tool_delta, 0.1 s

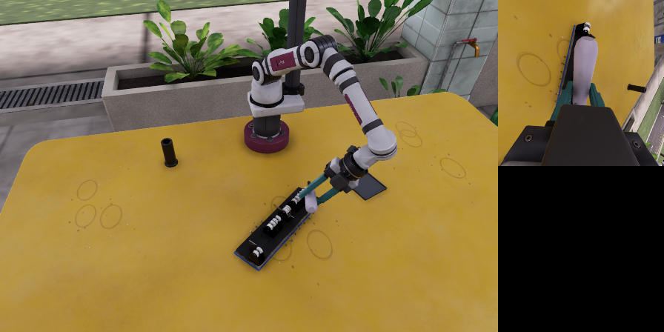R 144 721 646, -62 79 3, -71 -57 41, 30. Camera 860, -2 68 73, 100 2 0

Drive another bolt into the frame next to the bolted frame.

R501470503513497475470
